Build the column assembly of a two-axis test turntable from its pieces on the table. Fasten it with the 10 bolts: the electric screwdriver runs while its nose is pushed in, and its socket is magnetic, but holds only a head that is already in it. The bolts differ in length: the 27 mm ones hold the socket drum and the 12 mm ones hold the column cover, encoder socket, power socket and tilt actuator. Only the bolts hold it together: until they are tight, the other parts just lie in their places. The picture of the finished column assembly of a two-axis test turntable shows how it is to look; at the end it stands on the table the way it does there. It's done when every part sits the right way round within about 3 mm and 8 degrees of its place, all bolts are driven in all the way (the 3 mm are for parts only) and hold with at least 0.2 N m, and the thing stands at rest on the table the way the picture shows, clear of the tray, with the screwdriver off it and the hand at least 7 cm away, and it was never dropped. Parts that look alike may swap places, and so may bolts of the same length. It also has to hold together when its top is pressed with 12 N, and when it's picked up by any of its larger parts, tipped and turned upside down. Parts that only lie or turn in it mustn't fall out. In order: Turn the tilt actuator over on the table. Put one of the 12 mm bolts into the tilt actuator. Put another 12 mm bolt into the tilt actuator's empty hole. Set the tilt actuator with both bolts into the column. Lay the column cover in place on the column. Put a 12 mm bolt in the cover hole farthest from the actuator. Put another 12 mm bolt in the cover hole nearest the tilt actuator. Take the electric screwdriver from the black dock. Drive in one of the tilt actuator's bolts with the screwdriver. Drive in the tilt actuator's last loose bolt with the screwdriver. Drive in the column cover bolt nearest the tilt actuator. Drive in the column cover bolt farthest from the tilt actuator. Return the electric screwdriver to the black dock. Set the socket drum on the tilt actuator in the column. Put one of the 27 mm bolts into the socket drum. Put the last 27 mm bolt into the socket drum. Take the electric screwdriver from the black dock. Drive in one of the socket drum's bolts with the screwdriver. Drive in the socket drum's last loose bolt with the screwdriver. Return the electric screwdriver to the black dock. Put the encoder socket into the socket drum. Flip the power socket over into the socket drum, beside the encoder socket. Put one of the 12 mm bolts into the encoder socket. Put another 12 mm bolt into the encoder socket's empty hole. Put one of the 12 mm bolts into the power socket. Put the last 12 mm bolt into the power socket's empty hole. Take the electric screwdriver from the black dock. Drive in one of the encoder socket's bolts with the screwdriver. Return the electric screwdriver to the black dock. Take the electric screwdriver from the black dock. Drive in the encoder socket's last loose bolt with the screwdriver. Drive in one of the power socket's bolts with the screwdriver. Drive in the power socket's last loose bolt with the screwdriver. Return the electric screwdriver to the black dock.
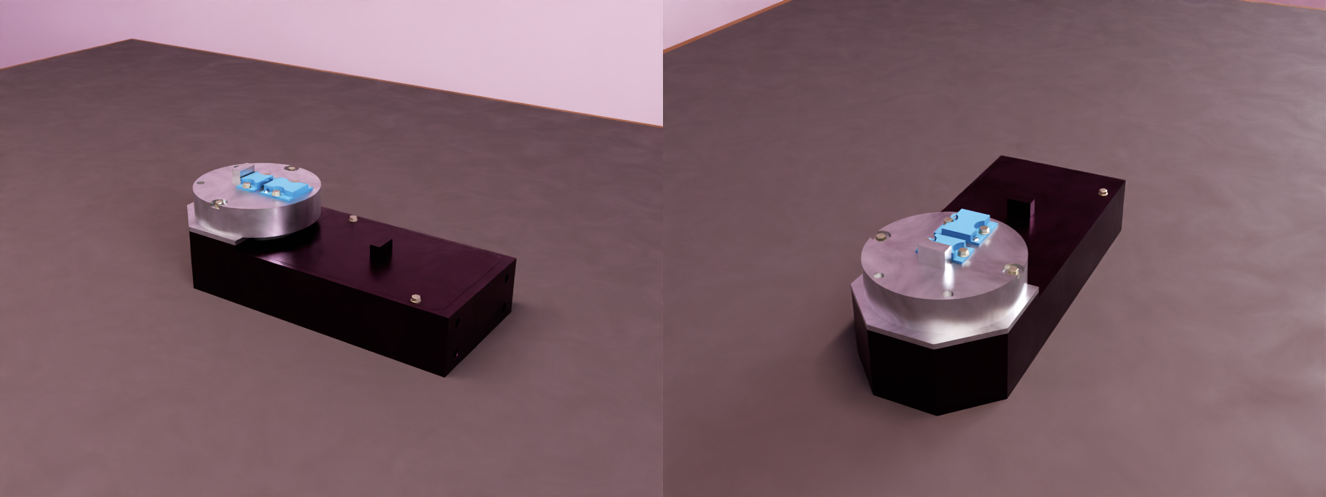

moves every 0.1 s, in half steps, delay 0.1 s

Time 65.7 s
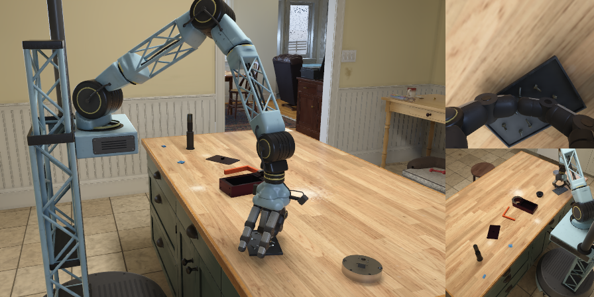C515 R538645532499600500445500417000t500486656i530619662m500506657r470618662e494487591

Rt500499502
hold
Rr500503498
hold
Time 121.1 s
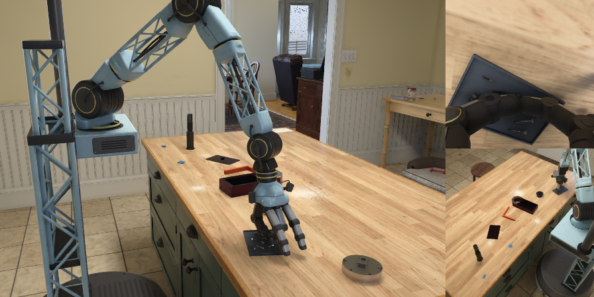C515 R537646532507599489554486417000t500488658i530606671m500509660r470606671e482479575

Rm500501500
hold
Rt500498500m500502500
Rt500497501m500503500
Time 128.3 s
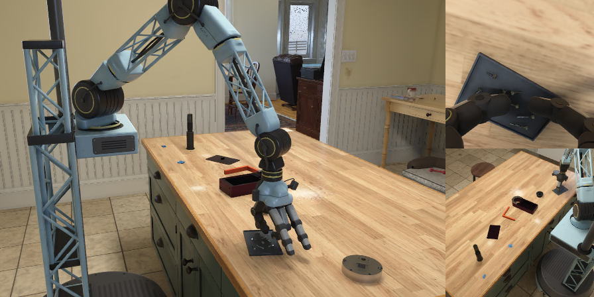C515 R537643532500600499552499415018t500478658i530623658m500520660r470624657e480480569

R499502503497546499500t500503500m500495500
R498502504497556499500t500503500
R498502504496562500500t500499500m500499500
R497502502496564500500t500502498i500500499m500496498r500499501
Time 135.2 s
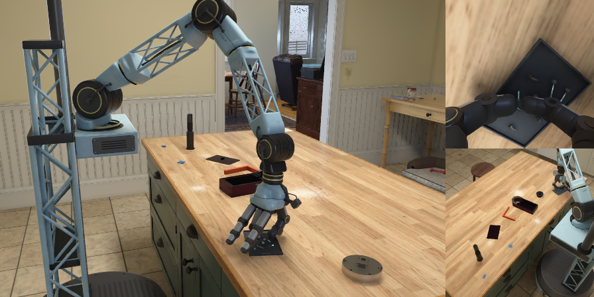C515 R536647534495600496423494437004t500485658i530623658m500513660r470625657e495487594

R501508502e499502487
hold
hold
hold
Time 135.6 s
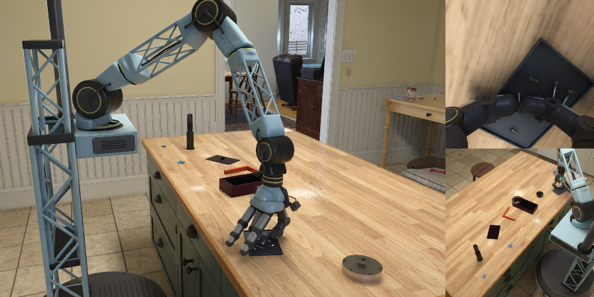C515 R536648534496600497422495438004t500485658i530623658m500513660r470625657e495488592

hold
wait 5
R499500503
Rt500499501
R499500503
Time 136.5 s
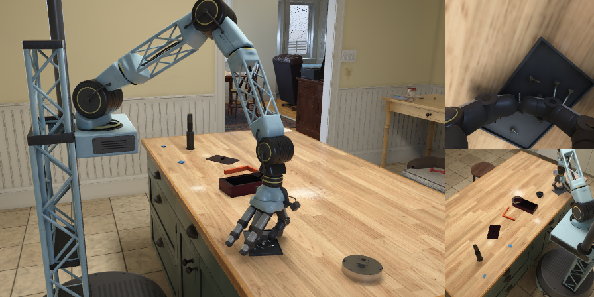C515 R536648534496600497422495438004t500485658i530623658m500513660r470625657e495488592

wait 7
Rt500501500m500499500
Rt500504500m500496500
Rt500505500m500495500
Rm500495500
Rt500499500m500499500
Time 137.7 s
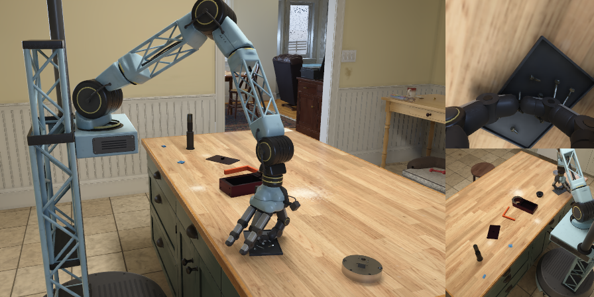C515 R536648534496600497422495438000t500487658i530623658m500510660r470625657e495488592

Rt500500499i500499500m500498498r500498502
Ri500497502r500496503
Rt500502499i500497503m500497499r500495504
Ri500499500r500496503
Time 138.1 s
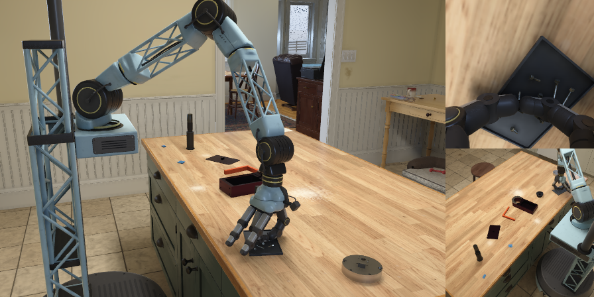C515 R536648534496600497422495438000t500487658i530620662m500510660r470623659e495488592

R500496500r500494505
R500494500i500502498r500494505
R500492500r500494504
R500490500i500504497r500497502
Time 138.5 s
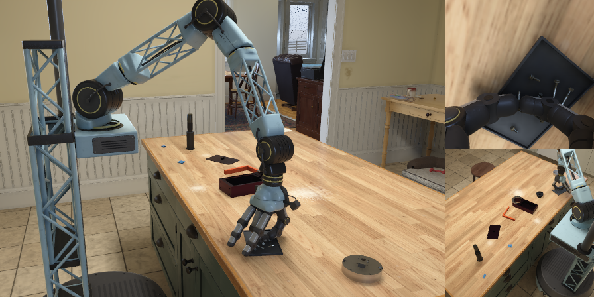C515 R536648534496600497422495438000t500487658i530614666m500509660r470617664e495487592

R500490500
R498490501
Rr500499500
hold
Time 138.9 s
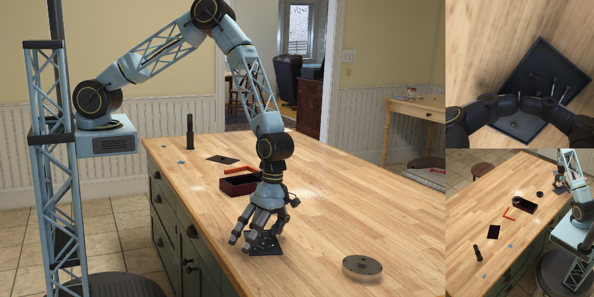C515 R536646534496600497422495438000t500487658i530617664m500509660r470614666e494486593

R500500500
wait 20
Rm500497498
hold
hold
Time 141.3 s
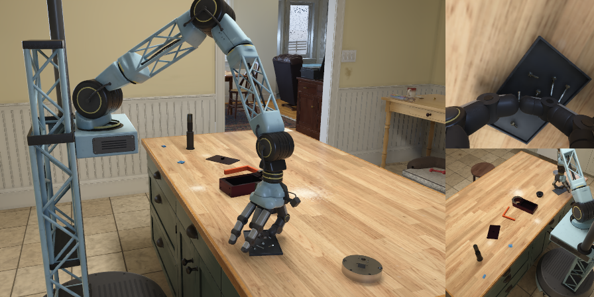C515 R536645534496600497422495438000t500487658i530617664m500509660r470612666e494486593

hold
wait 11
R500498500
R501494502
R501488506502496503500
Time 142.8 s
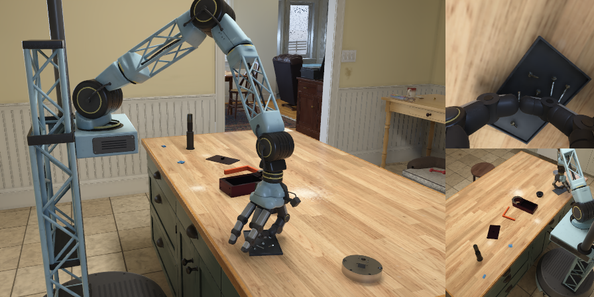C515 R536645534496600497422495438000t500487658i530617664m500509660r470612666e494486593

R505486516506490506500
R509484525509484511500
R510486536515478517500
R514486545518474522500
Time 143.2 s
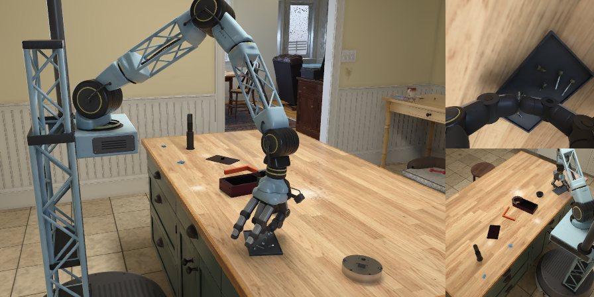C515 R537642538490599501428493431000t500487658i530617664m500509660r470612666e494485594

R516490549519470526500
R516490553520468528500
R516490556518468529500
R515490554515468528500
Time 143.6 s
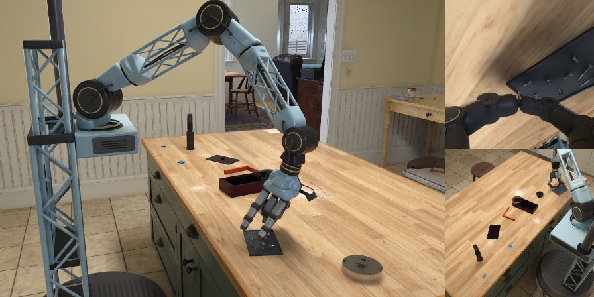C515 R540639549471595510446492416000t500487658i530617664m500509660r470612666e498491596

R516490556515468528500
R516490556513468529500
R515492554510468531500
R518492555510468531500
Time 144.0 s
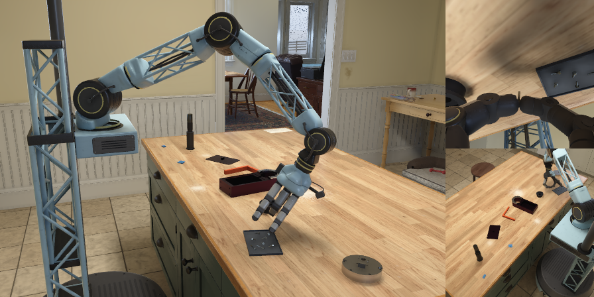C515 R542637561450586509469491405000t500487658i530617664m500509660r470612666e503500601

R518494555507468531500
R515494552506470532500
R515494554503470531500
R514496553502470529500
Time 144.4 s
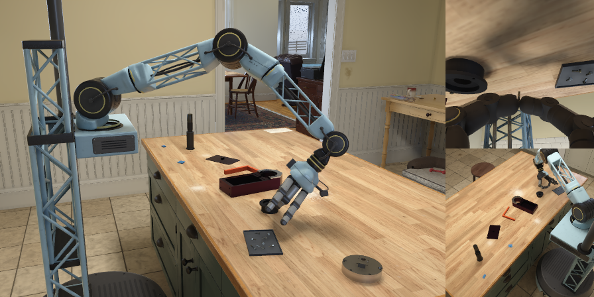C515 R545635571431573499492491401000t500487658i530617664m500509660r470612666e509512609

R514496553502470529500
R512500549501474528500
R508504540500478523500
R504504530499484517500
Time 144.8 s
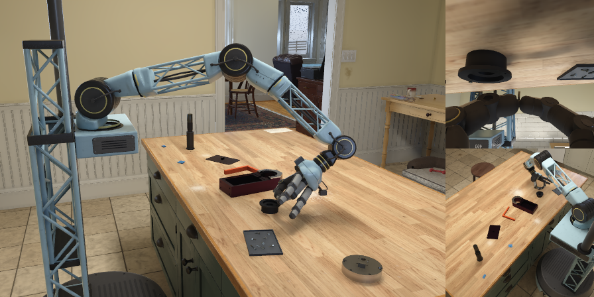C515 R548634581420558484514492401000t500487658i530617664m500509660r470612666e513524619

R503506517499490510500
R501506509501494506500m500498499
R499504503
hold
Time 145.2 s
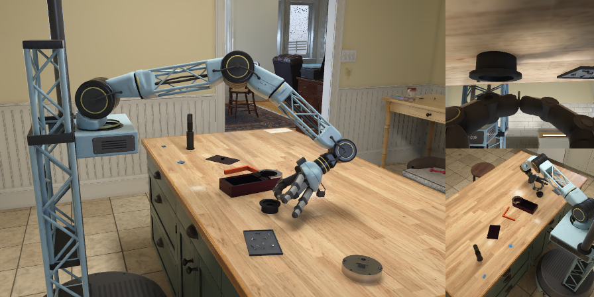C515 R548634585418553478522494403000t500487658i530617664m500509660r470612666e514530623

hold
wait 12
R500502500
R500506500
R497512499
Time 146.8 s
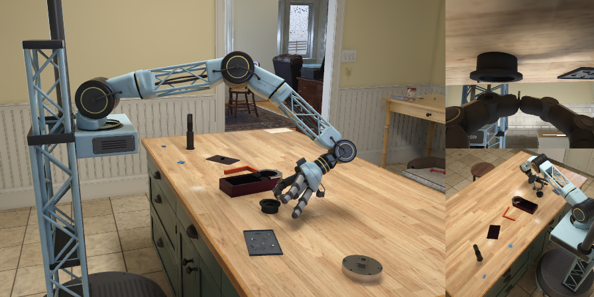C515 R548635585418553478522494403000t500487658i530617664m500509660r470612666e514531623

R497516499
R498514501
R500512500
R500508500
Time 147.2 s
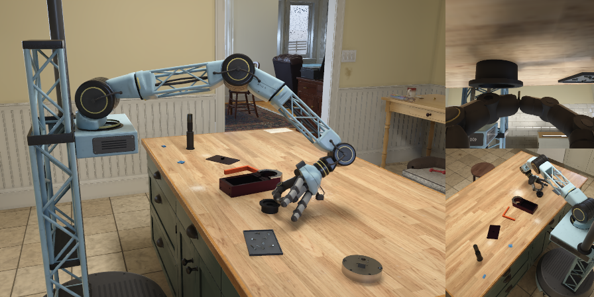C515 R548638585418552479522494403000t500487658i530617664m500509660r470612666e515533623

hold
R500502500
R500502500
hold
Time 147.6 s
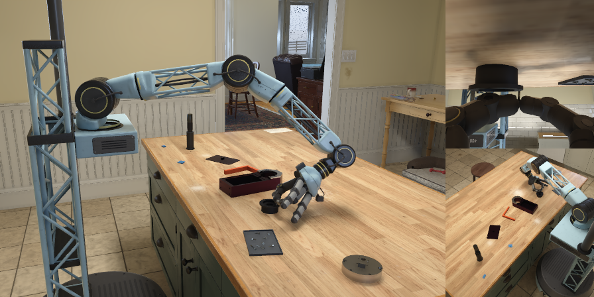C515 R548639585418552478522494403000t500487658i530617664m500509660r470612666e515534623

R500502500
hold
R499502498
R497500499
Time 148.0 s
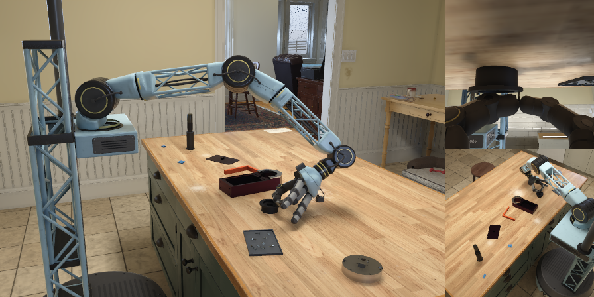C515 R548639585418552478522494403000t500487658i530617664m500509660r470612666e515534623

R496500500
hold
R500502500
hold
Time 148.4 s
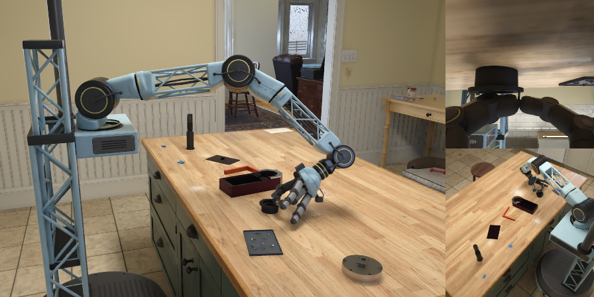C515 R547640585418553478522494403000t500487658i530617664m500509660r470612666e515534623

R500502500
hold
hold
hold
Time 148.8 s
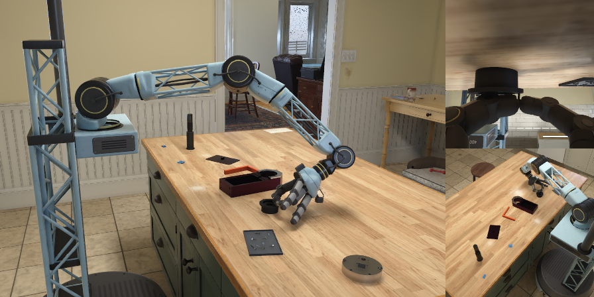C515 R548640585418552478522494403000t500487658i530617664m500509660r470612666e515534623

hold
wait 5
R500500500
R503500501
hold
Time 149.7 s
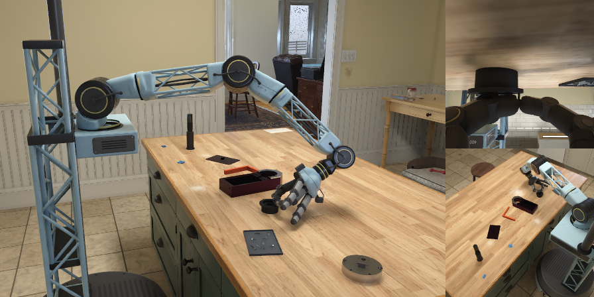C515 R548640585418552478522494403000t500487658i530617664m500509660r470612666e515534623

hold
R502500499
hold
R503500501
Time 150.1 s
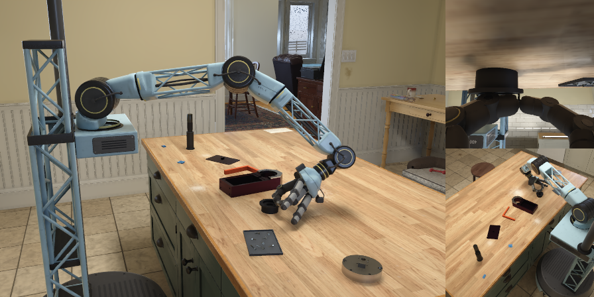C515 R548640585418552478522494403000t500487658i530617664m500509660r470612666e515535623

hold
R501500502
hold
hold
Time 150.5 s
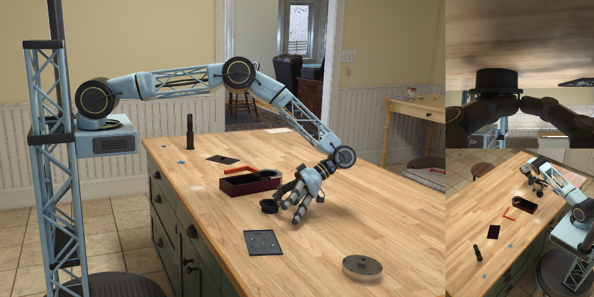C515 R549640585418552478522494403000t500487658i530617664m500509660r470612666e515535622

hold
hold
hold
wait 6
Rt500501500m500499500
